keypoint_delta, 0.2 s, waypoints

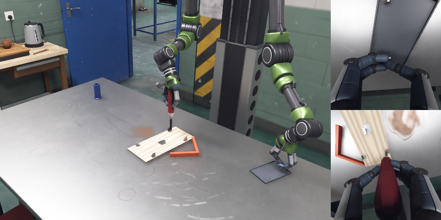R 41 671 1359, 1 100 0, -55 1 83, 19, tips 0 -18 145, 12 19 146, -12 17 146. L 505 811 1065, 1 100 4, -62 -2 79, 0, tips 0 4 127, 12 -3 130, -12 -3 130. Base. Camera 836, 1 46 89, 100 -2 0

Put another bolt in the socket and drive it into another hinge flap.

R498499500491501512508501487t500518493i500482493m500484494 L500500500t500499500i500501499m500503499 B500500500
